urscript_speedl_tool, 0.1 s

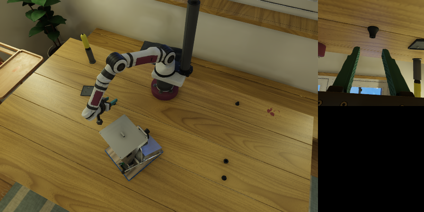R -280 997 714, 21 61 76, -97 2 25, 42. Camera 1054, 0 83 56, 100 1 0

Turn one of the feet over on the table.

speedl(in_tool([0.010, -0.002, 0.010, 0.00, 0.00, 0.00]), a=5)
rq_move(120)
